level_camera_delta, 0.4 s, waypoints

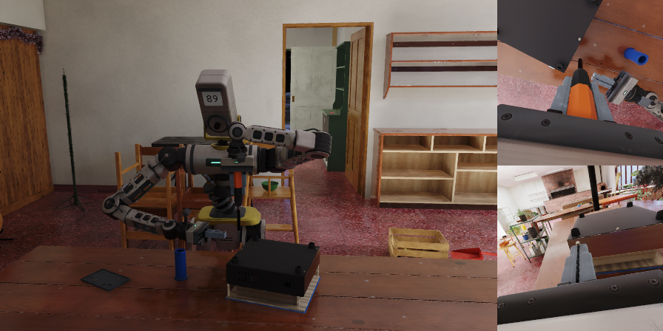R -100 569 1458, 96 1 -26, -26 0 -96, 2. L -38 387 1400, 1 100 0, -100 1 7, 27. Base. Camera 702, 0 21 98, 100 1 0

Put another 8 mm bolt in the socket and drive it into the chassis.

R500500501500500499498 L454498556500500501481 B499500500
